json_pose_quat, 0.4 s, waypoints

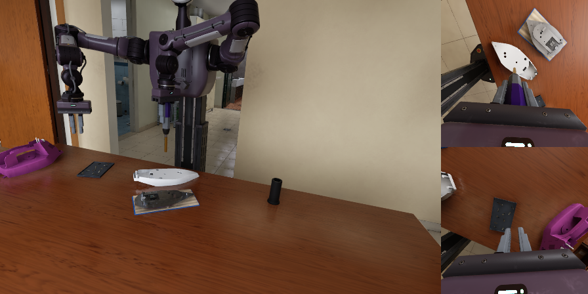R 405 -297 185, 0 0 -100, 56 -83 0, 15. L 313 49 262, 0 -1 -100, 95 -33 0, 29. Base. Camera 1191 495 493, -92 -22 -32, -26 96 8
{"right": {"position": [0.405, -0.297, 0.185], "rotation": [0.002, -0.956, -0.293, 0.000], "gripper": 0.015}, "left": {"position": [0.313, 0.049, 0.262], "rotation": [0.002, 0.814, 0.580, -0.001], "gripper": 0.029}, "base": [0.000, 0.000, 0.000]}

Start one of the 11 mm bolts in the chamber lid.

{"right": {"position": [0.400, -0.277, 0.155], "rotation": [-0.001, -0.993, 0.115, 0.002], "gripper": 0.010}, "left": {"position": [0.314, 0.049, 0.263], "rotation": [0.001, 0.814, 0.580, 0.001], "gripper": 0.000}}
